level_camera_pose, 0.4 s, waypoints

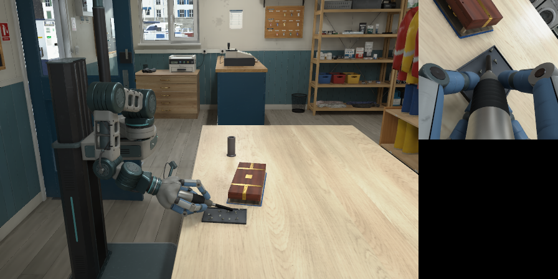R -30 568 1096, 89 44 12, 13 1 -99, 25, tips 0 -27 156, 29 0 157, 0 17 157, -16 0 157. Base. Camera 1374, 0 30 95, 100 1 0
R493642524589544512513501401025t500500500i500500500m500500500r500500500 B500500500

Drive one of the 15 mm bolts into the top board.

R493641524588545512513501401011t500527485i453498463m501464474r534497476
